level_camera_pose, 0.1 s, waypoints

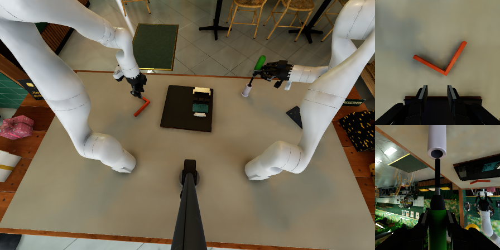R 384 591 624, -79 35 51, -54 0 -84, 31. L -258 663 532, 0 100 0, 11 0 99, 38. Camera 805, 0 89 45, 100 0 0
R596648406421535551446500416031 L436666383500600500511500599038

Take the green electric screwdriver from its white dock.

R590644405421533552445502416022 L436666383501600500512500599038
